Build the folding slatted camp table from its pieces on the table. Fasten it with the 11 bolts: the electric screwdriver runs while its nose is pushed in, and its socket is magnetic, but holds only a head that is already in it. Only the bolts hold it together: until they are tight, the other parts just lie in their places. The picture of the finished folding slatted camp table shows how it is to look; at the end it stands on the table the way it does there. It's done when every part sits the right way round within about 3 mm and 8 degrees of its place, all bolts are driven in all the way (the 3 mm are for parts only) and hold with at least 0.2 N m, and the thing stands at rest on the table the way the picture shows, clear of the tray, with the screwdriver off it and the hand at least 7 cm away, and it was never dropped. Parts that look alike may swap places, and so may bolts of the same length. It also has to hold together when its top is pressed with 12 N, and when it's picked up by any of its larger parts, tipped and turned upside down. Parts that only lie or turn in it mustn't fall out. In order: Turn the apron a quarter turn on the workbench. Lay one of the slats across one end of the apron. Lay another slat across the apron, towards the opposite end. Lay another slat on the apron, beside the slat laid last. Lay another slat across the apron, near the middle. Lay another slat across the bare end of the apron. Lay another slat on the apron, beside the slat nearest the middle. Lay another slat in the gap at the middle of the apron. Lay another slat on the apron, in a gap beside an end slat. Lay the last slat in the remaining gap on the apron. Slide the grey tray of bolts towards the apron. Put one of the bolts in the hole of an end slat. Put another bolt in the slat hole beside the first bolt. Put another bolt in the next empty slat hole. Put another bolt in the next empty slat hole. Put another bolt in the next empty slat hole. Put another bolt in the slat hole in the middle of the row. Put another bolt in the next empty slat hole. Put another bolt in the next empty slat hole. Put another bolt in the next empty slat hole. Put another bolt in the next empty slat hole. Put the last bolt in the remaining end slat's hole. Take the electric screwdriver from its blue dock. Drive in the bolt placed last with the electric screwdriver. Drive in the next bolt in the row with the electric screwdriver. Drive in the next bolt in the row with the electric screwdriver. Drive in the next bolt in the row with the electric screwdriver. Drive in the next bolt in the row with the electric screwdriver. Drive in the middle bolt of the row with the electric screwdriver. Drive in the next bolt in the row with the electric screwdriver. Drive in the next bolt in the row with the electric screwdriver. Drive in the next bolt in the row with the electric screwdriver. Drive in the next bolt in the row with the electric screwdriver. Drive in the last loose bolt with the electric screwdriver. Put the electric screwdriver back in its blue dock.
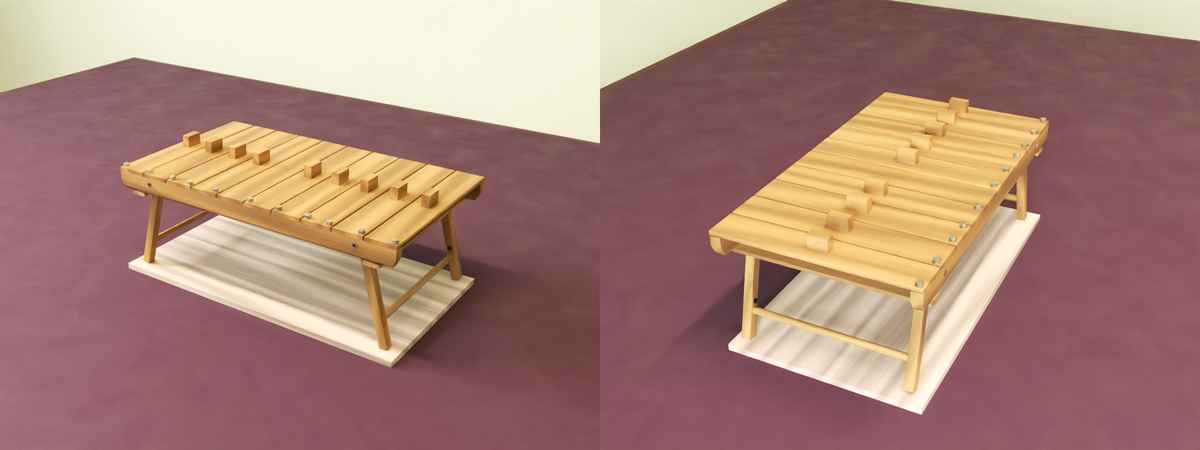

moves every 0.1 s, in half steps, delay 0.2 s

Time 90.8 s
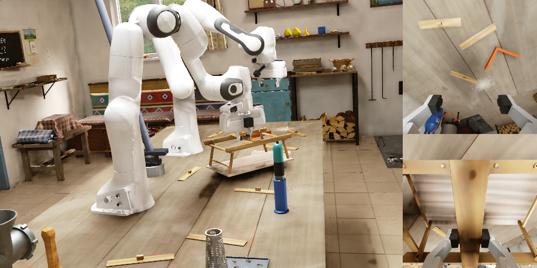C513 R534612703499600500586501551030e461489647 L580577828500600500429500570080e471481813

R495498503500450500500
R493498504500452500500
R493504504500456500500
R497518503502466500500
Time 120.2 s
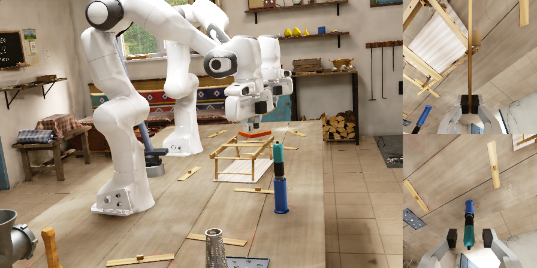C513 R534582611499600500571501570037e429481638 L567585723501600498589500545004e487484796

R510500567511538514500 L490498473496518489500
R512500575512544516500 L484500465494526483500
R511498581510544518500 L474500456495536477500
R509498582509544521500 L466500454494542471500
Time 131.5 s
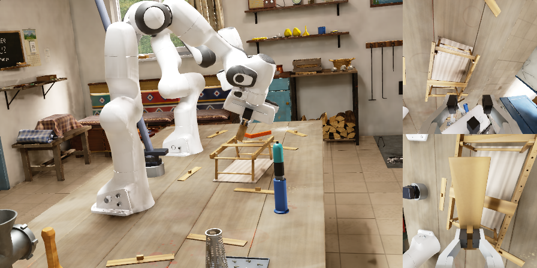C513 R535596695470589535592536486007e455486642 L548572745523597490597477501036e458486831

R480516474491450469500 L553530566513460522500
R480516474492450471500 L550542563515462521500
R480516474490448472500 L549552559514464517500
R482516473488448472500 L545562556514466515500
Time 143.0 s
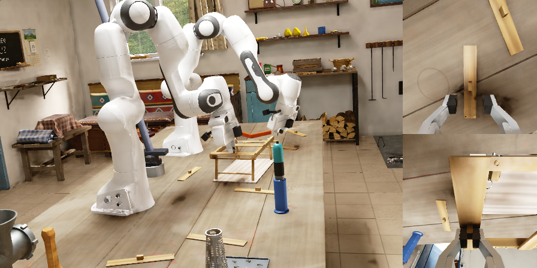C513 R520616676516598493539500592007e444483644 L582630787474594522565500576036e514496789

R500500500500500500512 L502552500
L504562499
L502554502
R500500500 L500534498
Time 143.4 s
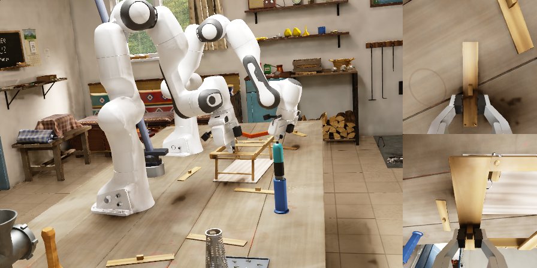C513 R520616676516598493539500592012e444483644 L582636786474594522565500576020e518499786

L500514500
hold
hold
L500500500500500500480
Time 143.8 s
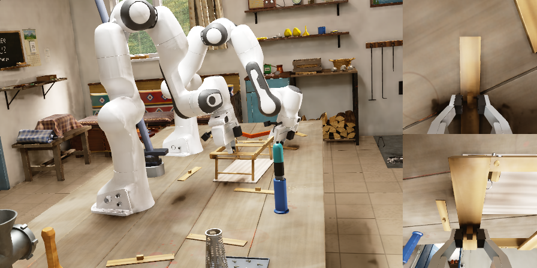C513 R520616676516598493539500592019e444483644 L583644787474594522565500576020e523504783

hold
hold
hold
hold
hold
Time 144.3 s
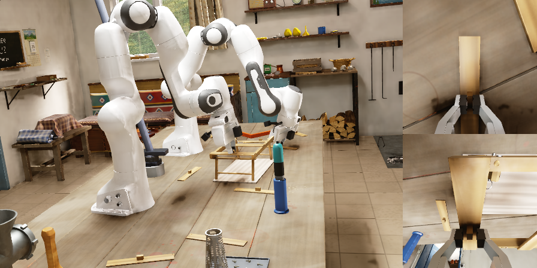C513 R520616676516598493539500592019e444483644 L583644787474594522565500576007e523504784

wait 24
R500494500 L500494500
R500482498 L500484500
R502466489500502500500 L496466493500498500500
R507450474500504502500e430494515 L488446482
R512444450503508503500 L479434468500496500500
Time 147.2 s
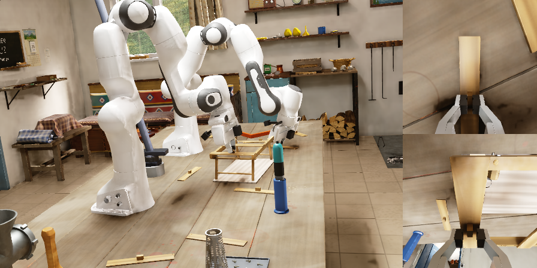C513 R520615676516598493539500592019e442483644 L583642787474594522565500576007e522503784

R515450427505512505500 L470432453500492500500
R518458412505516505500 L459436441500492502500
R519462406503516505500 L458434437500492502500
R520462402502516508500 L456436438500492502500
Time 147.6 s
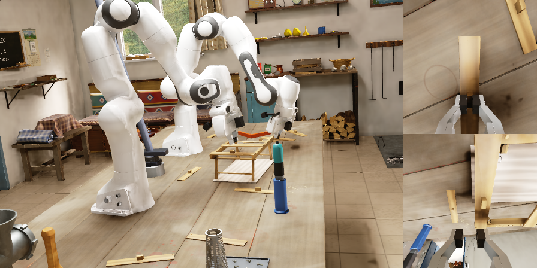C513 R522604666513599495544499590019e429482645 L578630780474594521562500578007e513495787

R519462400502516508500 L456436436500492502500
R522460401503516505500 L453442432500490502500
R522460401503516505500 L450448429500490500500
R522460401502516508500 L445460424498490502500
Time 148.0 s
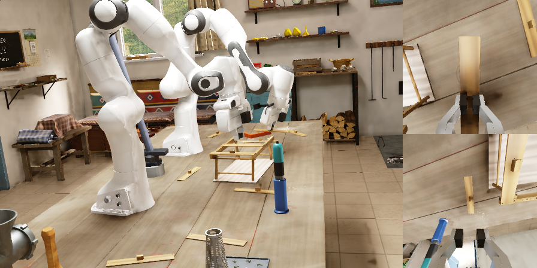C513 R526596646508600497554498584019e424482643 L569617767473594520557500582007e501488792

R520462402502516508500 L444470420498490502500
R519464406502516508500 L444482420500490502500
R518466414501514506500 L442490418500488502500
R516474431501512504500 L444498420498488502500
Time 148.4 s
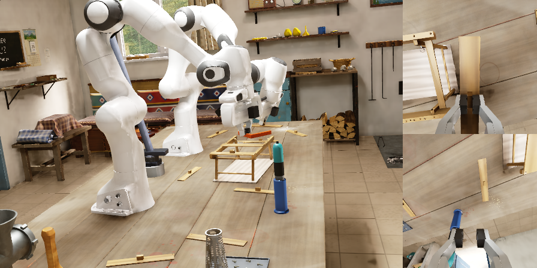C513 R530589628504600499562499579019e425482640 L559608754471594518552500586007e493485794

R510482453501508504500 L446504422498490500500
R505490474 L453512432500492500500
L462520449500494500500
L477526468498494502500
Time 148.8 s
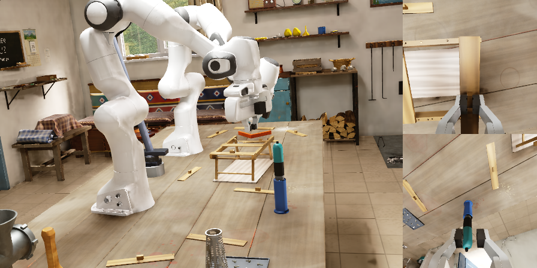C513 R534582611500600500569500572019e428481637 L546607735469594515544500590007e491486791

L488528484
L497520497
L500510500
L502502500500500498500
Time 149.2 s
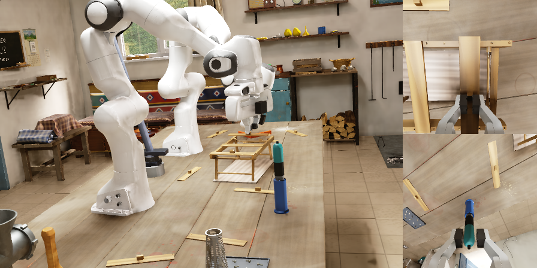C513 R534582610499600500570500572019e429481637 L541611727468594514540500592007e493487786

hold
hold
hold
hold
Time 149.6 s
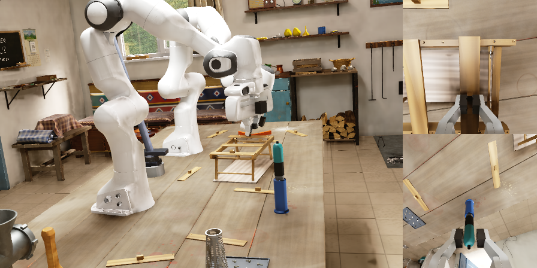C513 R534582610499600500569500572019e429481637 L541613727469594514540500592007e493487786

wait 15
L500502500
L500508500
L500512498500498500500
L500510498
L500508498
L500506500
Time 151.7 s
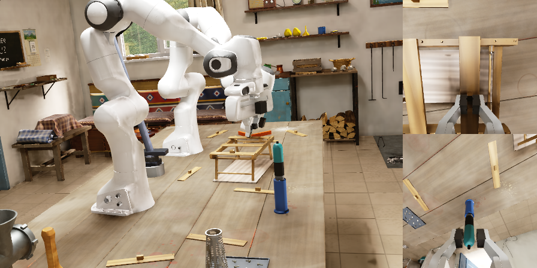C513 R534582610499600500569500572019e429481637 L541614727469594514540500592007e494488785

L500508500
L500506500
L500506500
hold
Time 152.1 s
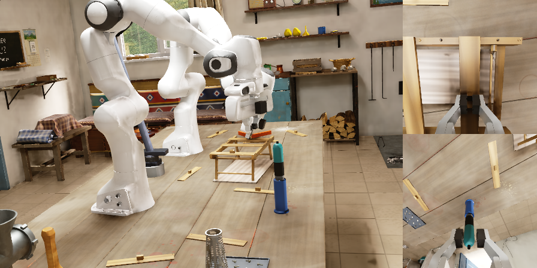C513 R534582610499600500569500572019e429481637 L541616727469594513539500592007e494488784

hold
hold
hold
hold
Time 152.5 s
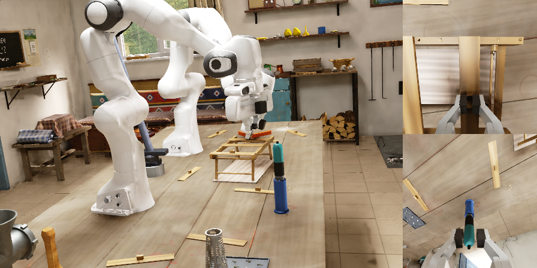C513 R534582610499600500569500572019e429481637 L541616727469594513539500592007e494488784

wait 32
R500502500500502500517
R501508506500508500500 L500502500
R503516512500514500500 L500500500500500500514
R505530523500526500500 L500500500500500500512
R505544534500536500500 L500498500
R505556542500544500500 L498490500
